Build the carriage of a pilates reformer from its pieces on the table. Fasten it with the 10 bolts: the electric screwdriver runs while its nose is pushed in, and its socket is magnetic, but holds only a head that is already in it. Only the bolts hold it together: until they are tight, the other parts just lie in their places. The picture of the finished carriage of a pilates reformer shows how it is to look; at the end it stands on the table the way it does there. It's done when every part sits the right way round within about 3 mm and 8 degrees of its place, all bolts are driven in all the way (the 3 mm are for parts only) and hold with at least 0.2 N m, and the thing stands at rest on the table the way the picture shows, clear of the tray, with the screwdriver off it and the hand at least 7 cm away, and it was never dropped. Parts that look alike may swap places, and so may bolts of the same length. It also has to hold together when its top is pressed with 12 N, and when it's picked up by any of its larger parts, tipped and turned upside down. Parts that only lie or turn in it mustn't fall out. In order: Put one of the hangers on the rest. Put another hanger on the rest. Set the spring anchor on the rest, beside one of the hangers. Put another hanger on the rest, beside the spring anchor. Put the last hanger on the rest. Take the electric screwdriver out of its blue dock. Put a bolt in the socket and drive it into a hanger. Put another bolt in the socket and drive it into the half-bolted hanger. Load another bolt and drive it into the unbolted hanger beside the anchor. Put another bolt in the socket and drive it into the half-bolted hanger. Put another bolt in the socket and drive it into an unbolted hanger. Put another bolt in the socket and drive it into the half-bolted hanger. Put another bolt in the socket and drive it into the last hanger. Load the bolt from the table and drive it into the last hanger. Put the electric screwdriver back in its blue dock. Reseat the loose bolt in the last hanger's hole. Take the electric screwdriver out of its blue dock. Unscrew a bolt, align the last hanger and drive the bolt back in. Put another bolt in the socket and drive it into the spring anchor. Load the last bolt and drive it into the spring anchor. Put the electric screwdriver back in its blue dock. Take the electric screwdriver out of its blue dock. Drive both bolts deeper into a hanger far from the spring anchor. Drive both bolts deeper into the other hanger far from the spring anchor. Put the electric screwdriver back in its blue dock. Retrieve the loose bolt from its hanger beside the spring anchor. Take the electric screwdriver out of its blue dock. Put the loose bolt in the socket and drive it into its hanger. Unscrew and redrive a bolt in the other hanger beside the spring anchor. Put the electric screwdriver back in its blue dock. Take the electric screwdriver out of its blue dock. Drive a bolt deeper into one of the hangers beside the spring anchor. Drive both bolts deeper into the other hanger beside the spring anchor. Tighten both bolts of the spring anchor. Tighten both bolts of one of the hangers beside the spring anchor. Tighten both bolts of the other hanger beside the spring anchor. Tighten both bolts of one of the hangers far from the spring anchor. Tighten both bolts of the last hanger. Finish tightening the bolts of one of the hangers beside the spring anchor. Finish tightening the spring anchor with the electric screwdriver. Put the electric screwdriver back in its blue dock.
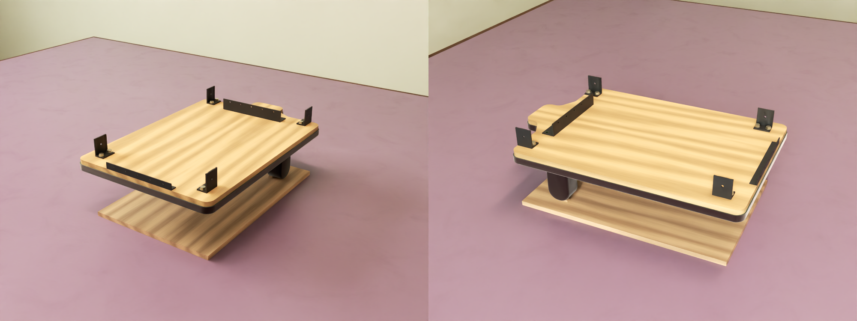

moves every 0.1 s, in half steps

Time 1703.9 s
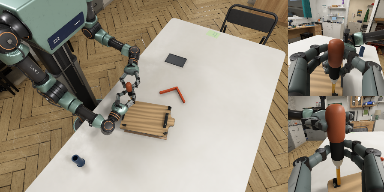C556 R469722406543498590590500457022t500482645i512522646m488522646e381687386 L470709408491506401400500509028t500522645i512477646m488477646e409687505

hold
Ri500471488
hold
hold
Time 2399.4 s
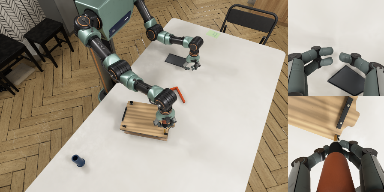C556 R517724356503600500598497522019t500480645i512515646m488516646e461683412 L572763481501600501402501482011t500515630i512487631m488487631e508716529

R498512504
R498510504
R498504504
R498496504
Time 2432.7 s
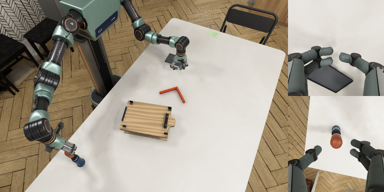C556 R398715322501600502598499480062t500460646i512539647m488538646e374677395 L550763483500600500402500483011t500515630i512487631m488487631e487716531

R499478506 L487492490484510509500
R498470504 L477490479473518515500
R498464504 L468488474463526520500
R499468506 L463486467452530526500
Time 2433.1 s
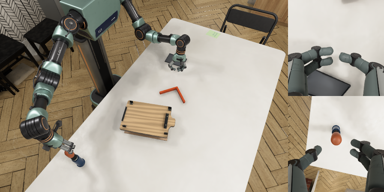C556 R397709322501600502598499480062t500460646i512539647m488538646e375675395 L545761477488597481401487498011t500515630i512487631m488487631e488718534

R499476506 L462484466443534527500
L463480467439532525500
L464470472438528524500
R498498504 L469460478437524522500
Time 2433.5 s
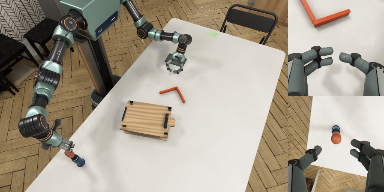C556 R398707323501600502598499480062t500460646i512539647m488538646e376674394 L537755470464578449407475527011t500515630i512487631m488487631e491720542

L475448483433522520500
L482440493430516517500
L490430503429512515500
L498422511431508514500
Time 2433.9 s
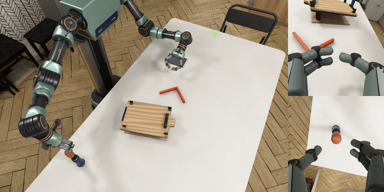C556 R397707323501600502598499480062t500460646i512539647m488538646e376674394 L533742468450543424414484548011t500515630i512487631m488487631e494723551

L506420518435504513500
L511422522440500512500
L514432522450498510500
L511450519465498506500
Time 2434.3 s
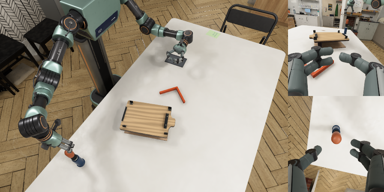C556 R397707323501600502598499480062t500460646i512539647m488538646e376674394 L536726471448507415414497552011t500515630i512487631m488487631e496723558

L508468514478498504500
L502484509
L499494506496500501500
hold
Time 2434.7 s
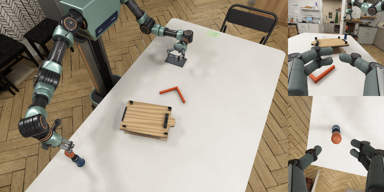C556 R397707323501600502598499480062t500460646i512539647m488538646e376674394 L536724472449501414414499551011t500515630i512487631m488487631e496724560

hold
hold
B500499500
B499496500
B498490500
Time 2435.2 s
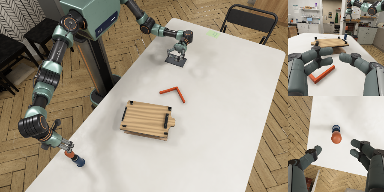C556 R397707322501600502598499480062t500460646i512539647m488538646e375674394 L536724472449501414414499551011t500515630i512487631m488487631e496724559

B496483500
B495476500
B493470500
L497496500 B492463501
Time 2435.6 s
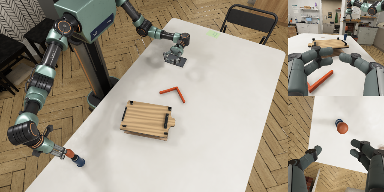C556 R390707314501600502598499480062t500460646i512539647m488538646e369674387 L528724464449501414414499551011t500515630i512487631m488487631e489724552

B491458501
B490453501
B488449500
B487443500
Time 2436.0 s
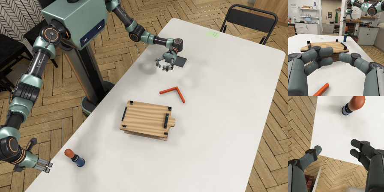C556 R376707300501600502598499480062t500460646i512539647m488538646e356674373 L515724450449501414414499551011t500515630i512487631m488487631e476723539

B487440501
B486436501
B485431501
B484430500
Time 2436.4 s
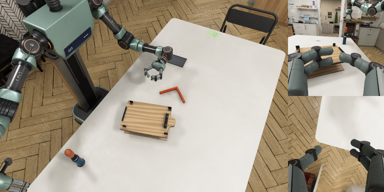C556 R358707280501600502598499481062t500460646i512539647m488538646e338674354 L496723430449501414414499551011t500515630i512487631m488487631e457723520

B484427500
B484427501
B484425501
B483423501
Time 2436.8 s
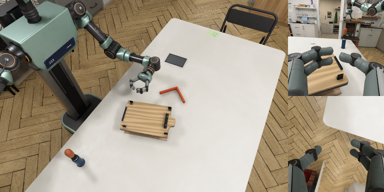C556 R336707257501600502598499481062t500460646i512539647m488538646e317674331 L474723408449501414414499551011t500515630i512487631m488487631e436723497

B483425501
B483424501
B484425501
B484427501
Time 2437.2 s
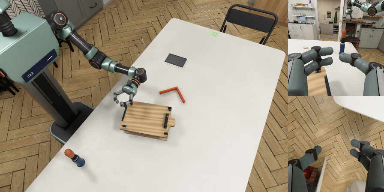C556 R315707234501600502598499481062t500460646i512539647m488538646e295674308 L452723385449501414414500551011t500515630i512487631m488487631e414723474

B485431500
B485432500
B486436501
B486439501
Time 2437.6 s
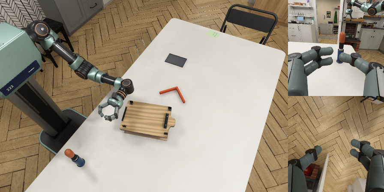C556 R297707214501600502598499481062t500460646i512539647m488538646e276674287 L434723365450501414414499550011t500515630i512487631m488487631e395723454

B487444501
B489448500
B490454500
B491460500
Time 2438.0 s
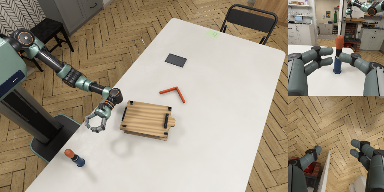C556 R282708198501600502598499481062t500460646i512539647m488538646e261674271 L419723349450501414414499550011t500515630i512487631m488487631e380723438

B492465501
B494471501
B495478500
B496483500
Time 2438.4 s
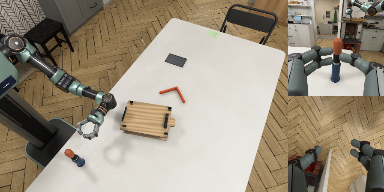C556 R274707190501600502598499481062t500460646i512539647m488538646e253674262 L411723341450501414414499550011t500515630i512487631m488487631e371723429

B498490500
hold
hold
hold
